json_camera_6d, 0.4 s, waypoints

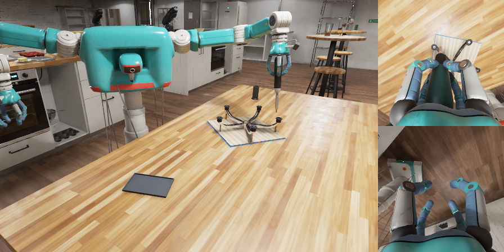R -678 -20 930, 0 91 41, -92 -17 37, 50, tips 0 -31 123, 32 0 123, 0 32 123, -32 0 123. L 389 -229 1046, 7 96 26, -32 27 -91, 23, tips 0 15 122, 14 0 122, 0 -22 122, -21 0 122. Base. Camera 512, 0 -91 -41
{"right": {"position": [-0.678, -0.020, 0.930], "rotation": [-0.403, 0.378, -0.834, -0.915, -0.171, 0.365], "gripper": 0.050, "thumb": [0.000, -0.031, 0.123], "index": [0.032, 0.000, 0.123], "middle": [0.000, 0.032, 0.123], "ring": [-0.032, 0.000, 0.123]}, "left": {"position": [0.389, -0.229, 1.046], "rotation": [0.944, 0.018, -0.328, -0.320, 0.273, -0.907], "gripper": 0.023, "thumb": [0.000, 0.015, 0.122], "index": [0.014, 0.000, 0.122], "middle": [0.000, -0.022, 0.122], "ring": [-0.021, 0.000, 0.122]}, "base": [0.000, 0.000, 0.000]}

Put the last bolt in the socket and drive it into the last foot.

{"right": {"position": [-0.672, -0.018, 0.926], "rotation": [-0.401, 0.376, -0.835, -0.916, -0.169, 0.364], "gripper": 0.050, "thumb": [0.000, -0.031, 0.123], "index": [0.031, 0.000, 0.123], "middle": [0.000, 0.031, 0.123], "ring": [-0.031, 0.000, 0.123]}, "left": {"position": [0.392, -0.234, 1.055], "rotation": [0.946, 0.020, -0.323, -0.316, 0.273, -0.909], "gripper": 0.008, "thumb": [0.000, 0.001, 0.114], "index": [-0.010, -0.009, 0.105], "middle": [-0.001, 0.011, 0.100], "ring": [0.010, -0.009, 0.102]}, "base": [0.000, 0.000, 0.000]}
